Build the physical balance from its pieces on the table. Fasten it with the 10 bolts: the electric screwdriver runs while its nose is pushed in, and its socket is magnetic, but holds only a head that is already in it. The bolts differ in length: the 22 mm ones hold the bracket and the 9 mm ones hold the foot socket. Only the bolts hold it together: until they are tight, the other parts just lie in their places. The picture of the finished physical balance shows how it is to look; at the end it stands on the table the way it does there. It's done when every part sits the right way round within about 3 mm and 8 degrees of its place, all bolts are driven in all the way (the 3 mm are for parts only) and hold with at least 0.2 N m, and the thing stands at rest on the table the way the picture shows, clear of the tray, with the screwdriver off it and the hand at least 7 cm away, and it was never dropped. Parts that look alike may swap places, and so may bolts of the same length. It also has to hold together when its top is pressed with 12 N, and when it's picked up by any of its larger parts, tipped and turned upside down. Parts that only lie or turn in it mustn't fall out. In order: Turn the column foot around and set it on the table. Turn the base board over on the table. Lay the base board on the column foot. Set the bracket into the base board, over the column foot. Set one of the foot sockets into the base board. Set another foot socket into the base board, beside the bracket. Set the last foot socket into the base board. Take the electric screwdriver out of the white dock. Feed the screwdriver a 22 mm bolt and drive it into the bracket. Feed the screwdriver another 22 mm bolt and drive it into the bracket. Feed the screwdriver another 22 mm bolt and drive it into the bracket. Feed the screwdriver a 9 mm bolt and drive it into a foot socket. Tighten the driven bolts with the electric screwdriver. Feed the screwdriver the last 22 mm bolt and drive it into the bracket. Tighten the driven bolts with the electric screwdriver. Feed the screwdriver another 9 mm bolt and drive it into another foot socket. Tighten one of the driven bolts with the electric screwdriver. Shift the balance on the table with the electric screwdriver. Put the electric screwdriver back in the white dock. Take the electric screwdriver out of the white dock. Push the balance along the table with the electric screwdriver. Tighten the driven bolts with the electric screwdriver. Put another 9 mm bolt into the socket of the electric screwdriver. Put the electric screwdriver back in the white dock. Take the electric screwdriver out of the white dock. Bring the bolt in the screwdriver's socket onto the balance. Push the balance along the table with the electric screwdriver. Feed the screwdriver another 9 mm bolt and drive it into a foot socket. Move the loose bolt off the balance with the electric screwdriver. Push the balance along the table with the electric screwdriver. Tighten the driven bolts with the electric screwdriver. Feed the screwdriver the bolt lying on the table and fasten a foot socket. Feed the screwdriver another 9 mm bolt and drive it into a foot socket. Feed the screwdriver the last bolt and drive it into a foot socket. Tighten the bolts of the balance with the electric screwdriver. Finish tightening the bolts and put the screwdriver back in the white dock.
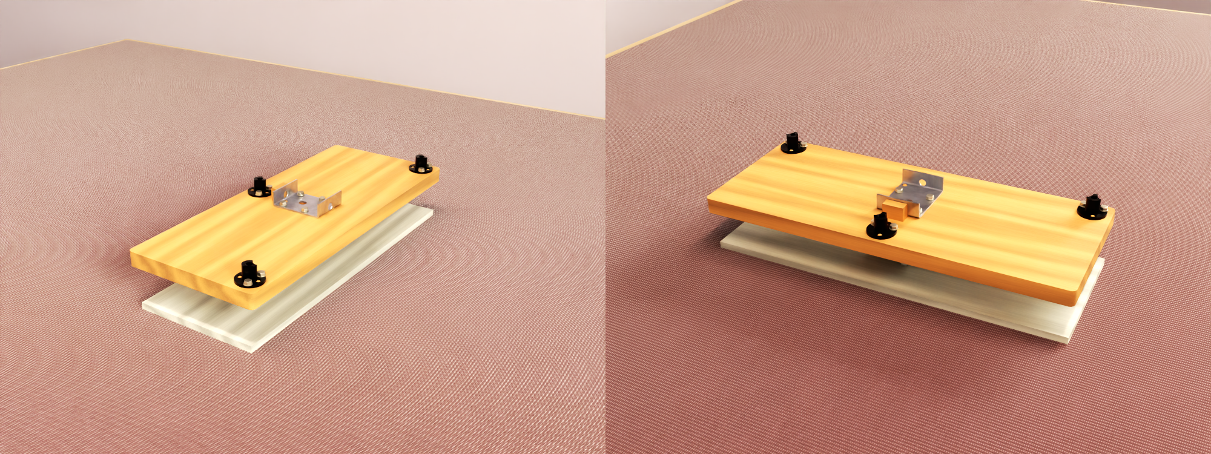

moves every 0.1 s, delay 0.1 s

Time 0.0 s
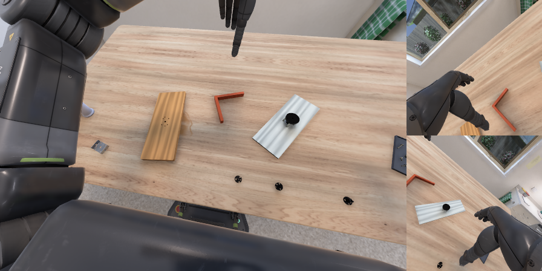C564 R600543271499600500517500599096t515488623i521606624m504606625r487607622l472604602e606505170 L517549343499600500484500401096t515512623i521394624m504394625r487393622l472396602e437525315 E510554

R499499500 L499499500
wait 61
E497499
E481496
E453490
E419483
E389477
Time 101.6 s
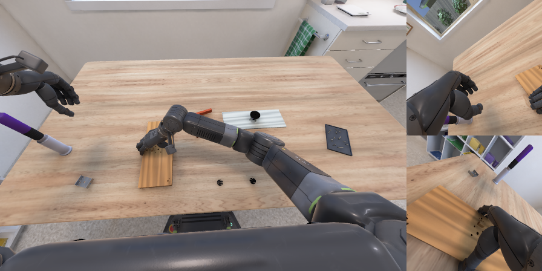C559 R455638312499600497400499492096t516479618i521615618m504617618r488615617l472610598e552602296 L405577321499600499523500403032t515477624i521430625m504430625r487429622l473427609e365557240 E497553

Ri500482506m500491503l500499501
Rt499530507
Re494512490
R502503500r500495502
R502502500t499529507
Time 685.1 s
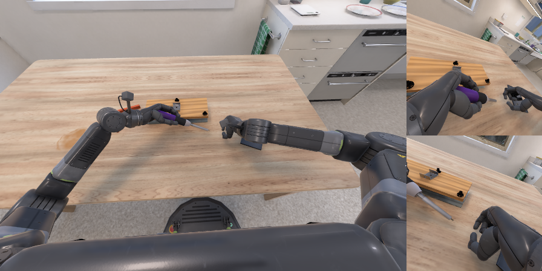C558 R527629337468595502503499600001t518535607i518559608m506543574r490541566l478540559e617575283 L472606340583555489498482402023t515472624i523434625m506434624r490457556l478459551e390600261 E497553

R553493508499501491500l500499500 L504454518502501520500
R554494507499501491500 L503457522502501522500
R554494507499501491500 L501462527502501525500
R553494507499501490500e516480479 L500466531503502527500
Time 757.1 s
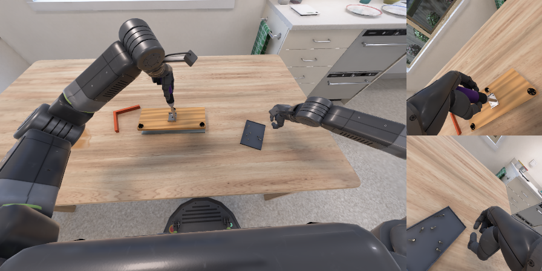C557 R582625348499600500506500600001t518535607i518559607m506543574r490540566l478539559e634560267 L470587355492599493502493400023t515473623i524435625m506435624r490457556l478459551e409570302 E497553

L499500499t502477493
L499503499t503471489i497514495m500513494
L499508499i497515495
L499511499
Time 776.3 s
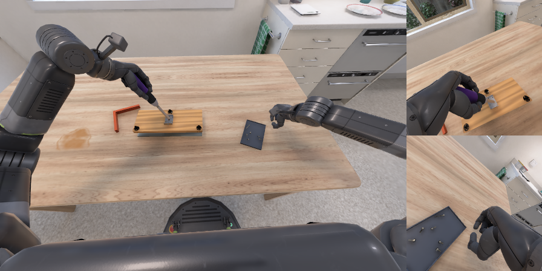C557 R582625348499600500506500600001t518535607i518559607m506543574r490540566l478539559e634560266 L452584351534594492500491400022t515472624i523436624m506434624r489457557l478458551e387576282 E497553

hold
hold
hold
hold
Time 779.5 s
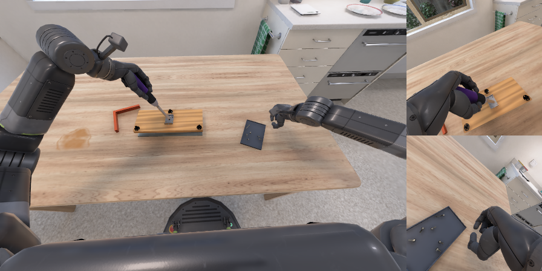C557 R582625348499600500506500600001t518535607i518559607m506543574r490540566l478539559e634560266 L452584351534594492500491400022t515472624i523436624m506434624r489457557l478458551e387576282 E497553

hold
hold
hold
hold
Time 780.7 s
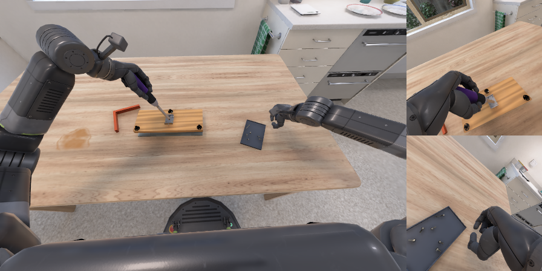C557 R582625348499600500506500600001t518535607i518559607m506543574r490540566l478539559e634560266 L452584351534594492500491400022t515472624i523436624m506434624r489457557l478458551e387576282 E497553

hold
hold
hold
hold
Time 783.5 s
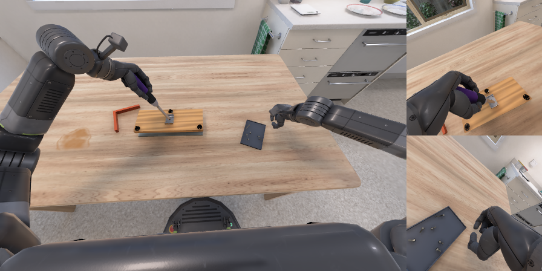C557 R582625348499600500506500600001t518535607i518559607m506543574r490540566l478539559e634560266 L452584351534594492500491400022t515472624i523437624m506434624r489457557l478458551e387576282 E497553

hold
hold
hold
hold
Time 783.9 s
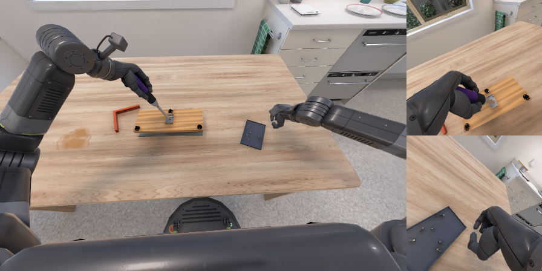C557 R582625348499600500506500600001t518535607i518559607m506543574r490540566l478539559e634560266 L452584351534594492500491400022t515472624i523437624m506434624r489457557l478458551e387576282 E497553

hold
hold
hold
hold
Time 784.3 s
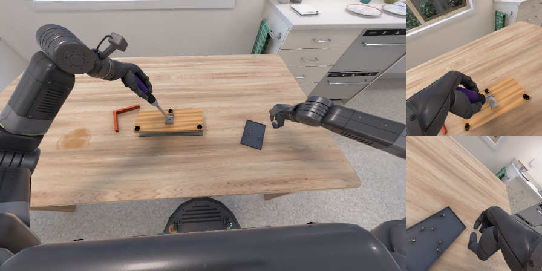C557 R582625348499600500506500600001t518535607i518559607m506543574r490540566l478539559e634560266 L452584351534594492500491400022t515472624i523437624m506434624r489457557l478458551e387576282 E497553

hold
hold
hold
hold
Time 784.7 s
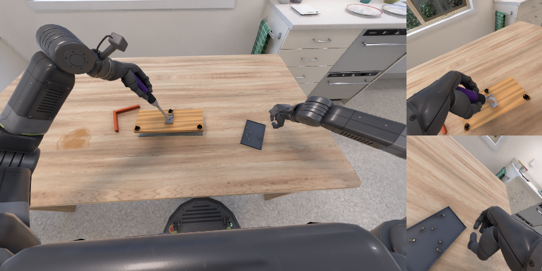C557 R582625348499600500506500600001t518535607i518559607m506543574r490540566l478539559e634560266 L452584351534594492500491400022t515472624i523437624m506434624r489457557l478458551e387576282 E497553

hold
hold
Lt500479493
hold
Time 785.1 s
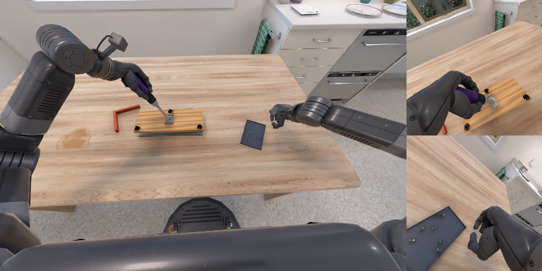C557 R582625348499600500506500600001t518535607i518559607m506543574r490540566l478539559e634560266 L452584351534594492500491400022t515472624i523437624m506434624r489457557l478458551e387576282 E497553

hold
hold
hold
hold
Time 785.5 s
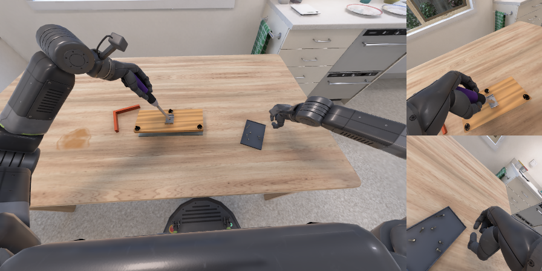C557 R582625348499600500506500600001t518535607i518559607m506543574r490540566l478539559e634560266 L452584351534594492500491400022t515472624i523437624m506434624r489457557l478458551e387576282 E497553

hold
hold
hold
hold
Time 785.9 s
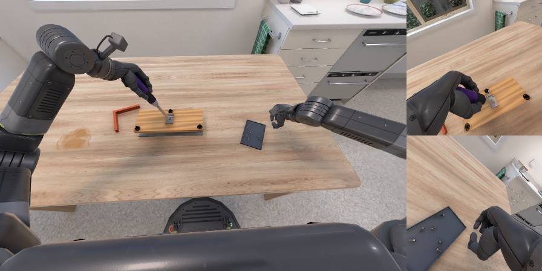C557 R582625348499600500506500600001t518535607i518559607m506543574r490540566l478539559e634560266 L452584351534594492500491400022t515472624i523437624m506434624r489457557l478458551e387576282 E497553

hold
hold
hold
hold
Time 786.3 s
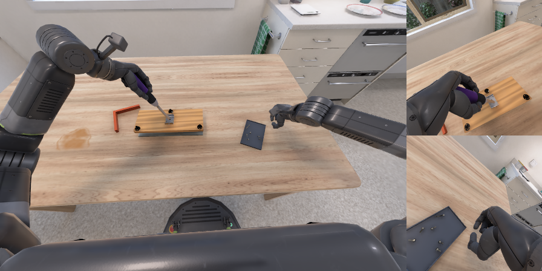C557 R582625348499600500506500600001t518535607i518559607m506543574r490540566l478539559e634560266 L452584351534594492500491400022t515472624i523437624m506434624r489457557l478458551e387576282 E497553

hold
hold
hold
hold
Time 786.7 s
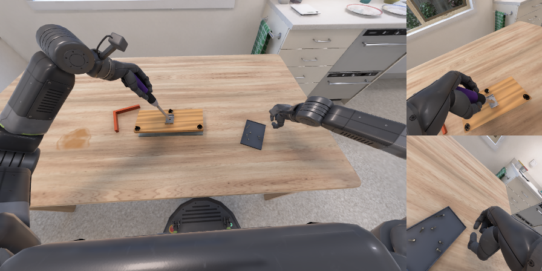C557 R582625348499600500506500600001t518535607i518559607m506543574r490540566l478539559e634560266 L452584351534594492500491400022t515472624i523437624m506434624r489457557l478458551e387576282 E497553

hold
L502497500501500502500
L505496502501499505500i499508497
L511494505500499510500
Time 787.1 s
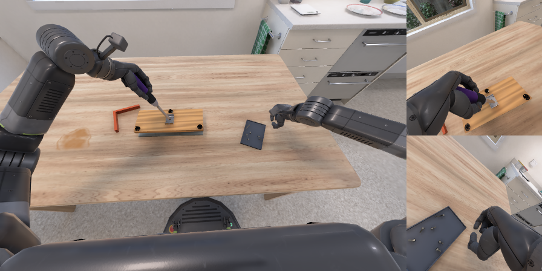C557 R582625348499600500506500600001t518535607i518559607m506543574r490540566l478539559e634560266 L452584351532594493500492400022t515472624i523437624m506434624r489457557l478458551e388576283 E497553

L516493507500498515500
L520493508501497518500
L520494508501496518500
L516497506501497515500
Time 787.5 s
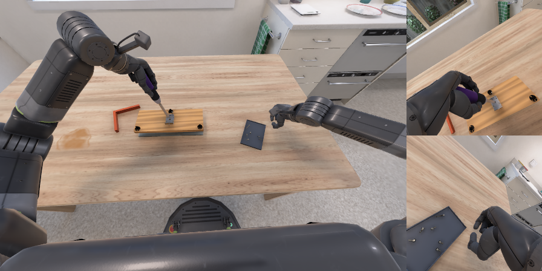C558 R582625348499600500506500600001t518535607i518559607m506543574r490540566l478539559e634560266 L457582354515599493504493400022t515472624i523437624m506434624r489457557l478458551e395572292 E497553

L511500504501498511500
L505502502501499506500
L502501500
hold
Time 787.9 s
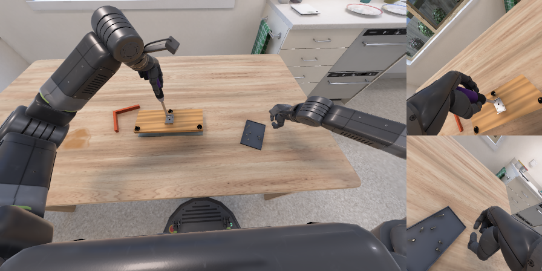C558 R582625348499600500506500600001t518535607i518559607m506543574r490540566l478539559e634560266 L462582356499600495509495401022t515472624i523437624m506434624r489457557l478458551e402568299 E497553

hold
hold
hold
hold
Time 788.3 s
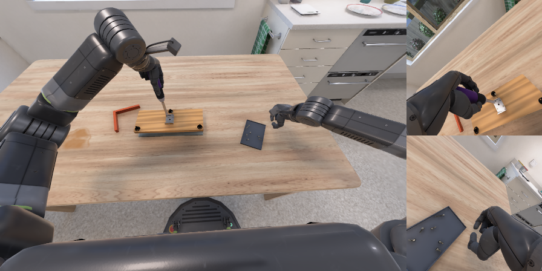C558 R582625348499600500506500600001t518535607i518559607m506543574r490540566l478539559e634560266 L462583356499600495509495401022t515472624i523437624m506434624r489457557l478458551e403569299 E497553

hold
hold
hold
hold
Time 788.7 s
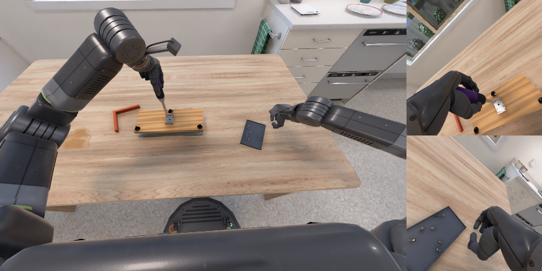C558 R582625348499600500506500600001t518535607i518559607m506543574r490540566l478539559e634560266 L462583356499600495509495401022t515472624i523437624m506434624r489457557l478458551e403569299 E497553

hold
hold
hold
hold
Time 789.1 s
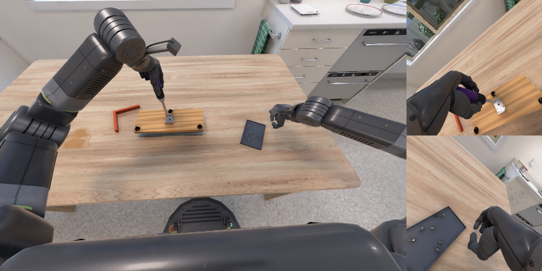C558 R582625348499600500506500600001t518535607i518559607m506543574r490540566l478539559e634560266 L462583356499600495509495401022t515472624i523437624m506434624r489457557l478458551e403569299 E497553

hold
hold
hold
hold
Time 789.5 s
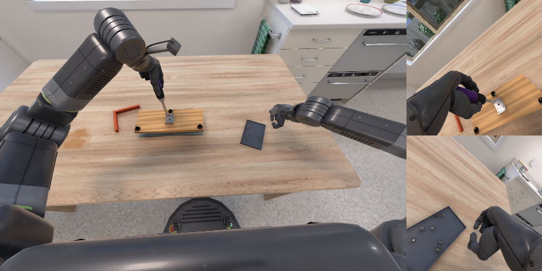C558 R582625348499600500506500600001t518535607i518559607m506543574r490540566l478539559e634560266 L462583356499600495509495401022t515472624i523437624m506434624r489457557l478458551e403569299 E497553

hold
hold
hold
hold
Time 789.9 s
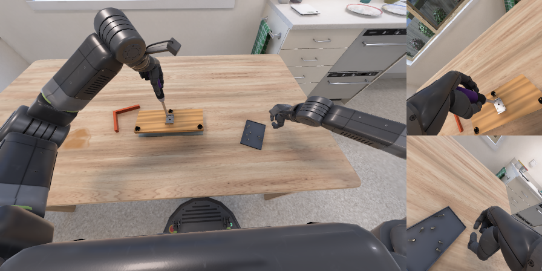C558 R582625348499600500506500600001t518535607i518559607m506543574r490540566l478539559e634560266 L462583356499600495509495401022t515472624i523437624m506434624r489457557l478458551e403569299 E497553

hold
hold
hold
hold
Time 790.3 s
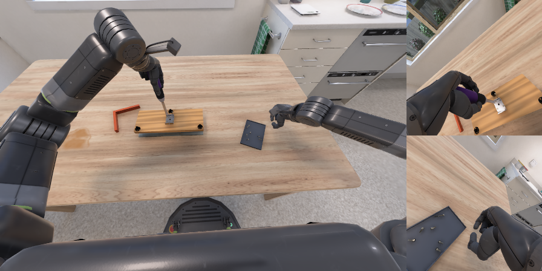C558 R582625348499600500506500600001t518535607i518559607m506543574r490540566l478539559e634560266 L462583356499600495509495401022t515472624i523437624m506434624r489457557l478458551e403569299 E497553

hold
hold
hold
hold
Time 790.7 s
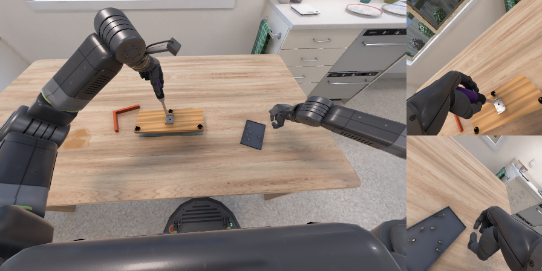C558 R582625348499600500506500600001t518535607i518559607m506543574r490540566l478539559e634560266 L462583356499600495509495401022t515472624i523437624m506434624r489457557l478458551e403569299 E497553

hold
hold
hold
hold
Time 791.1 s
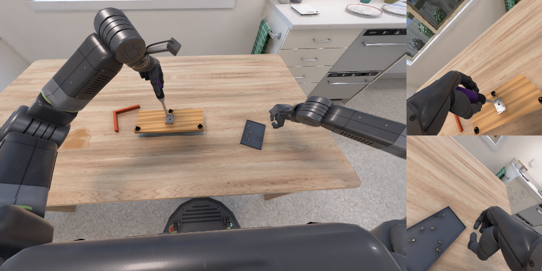C558 R582625348499600500506500600001t518535607i518559607m506543574r490540566l478539559e634560266 L462583356499600495509495401022t515472624i523437624m506434624r489457557l478458551e403569299 E497553

hold
hold
hold
hold
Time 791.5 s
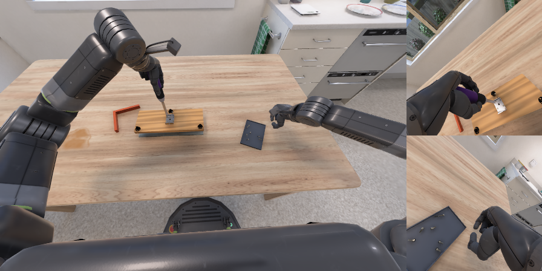C558 R582625348499600500506500600001t518535607i518559607m506543574r490540566l478539559e634560266 L462583356499600495509495401022t515472624i523437624m506434624r489457557l478458551e403569299 E497553

hold
L499499499
L499501499
L498503498
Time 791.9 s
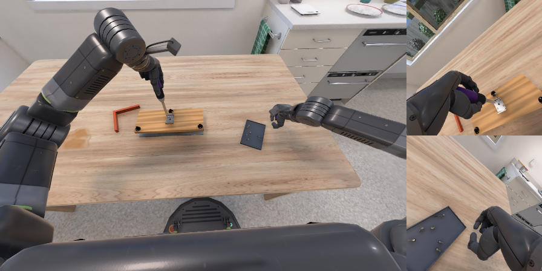C558 R582625348499600500506500600001t518535607i518559607m506543574r490540566l478539559e634560266 L462583356499600495509495401022t515472624i523437624m506434624r489457557l478458551e403569299 E497553

L497506498
L497506498
L498505499
L498503499
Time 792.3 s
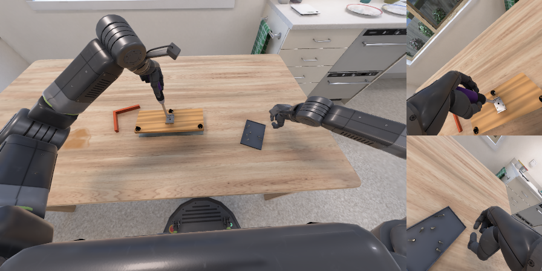C558 R582625348499600500506500600001t518535607i518559607m506543574r490540566l478539559e634560266 L461586356499600495509495401022t515472624i523437624m506434624r489457557l478458551e402570298 E497553

Lt500480494
L499500498
hold
hold
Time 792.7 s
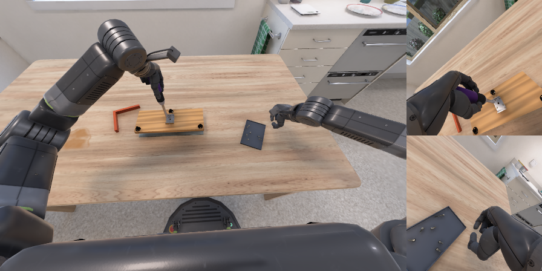C558 R582625348499600500506500600001t518535607i518559607m506543574r490540566l478539559e634560266 L461587356499600495509495400022t515473624i523437624m506434624r489457557l478458551e401571297 E497553

hold
hold
Li498508497
L499501499t501473490i498511496m500513494
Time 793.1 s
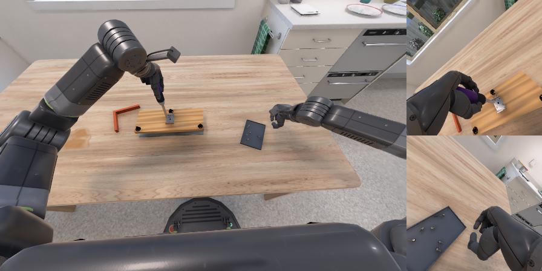C557 R582625348499600500506500600001t518535607i518559607m506543574r490540566l478539559e634560266 L461587356499600495509495401022t515473624i523437624m506434624r489457557l478458551e401571297 E497553

L499507499t501472489i498512496m500514494
L499510499t501471489
L499512499
L499511499
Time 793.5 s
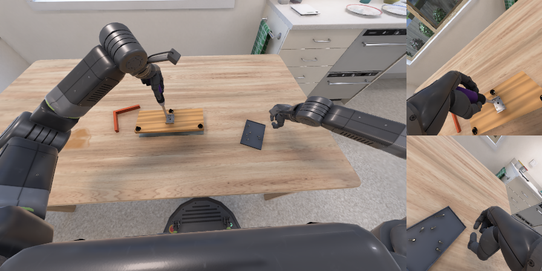C557 R582625348499600500506500600001t518535607i518559607m506543574r490540566l478539559e634560267 L461588356499600496509496400022t515472624i523437624m507434623r489457557l478458551e401572297 E497553

Lt503470488i499510497m499512496
Lt499470488i499512496
hold
Lt498471488
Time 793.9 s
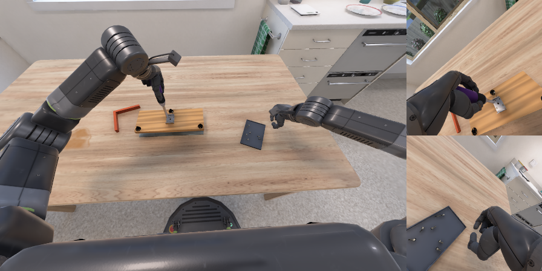C557 R582625348499600500506500600001t518535607i518559607m506543574r490540566l478539559e634560267 L461589357499600496509496400021t518472624i523436624m506434624r490457556l478458551e401572297 E497553

Lt498472489i499511497
L499506499t498474490i499510497m499510496
L499502498t497475491i499509497m499510497
L499500498t497476492m500509497
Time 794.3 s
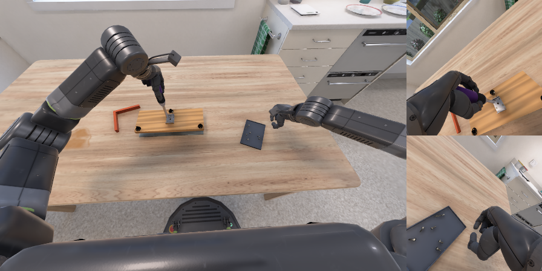C557 R582625348499600500506500600001t518535607i518559607m506543574r490540566l478539559e634560267 L461589357499600496509496400021t518472624i523436624m506434624r490457556l478458551e401572297 E497553

L499498499t496477492
L499499499i499508498
Lt496478492
hold
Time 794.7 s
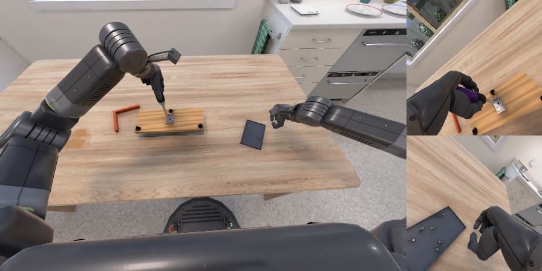C557 R582625348499600500506500600001t518535607i518559607m506543574r490540566l478539559e634560267 L461588356499600496509496400022t518472624i523436624m506434624r489457556l478458551e401572297 E497553

Lm500509497
Lt495478493
hold
hold
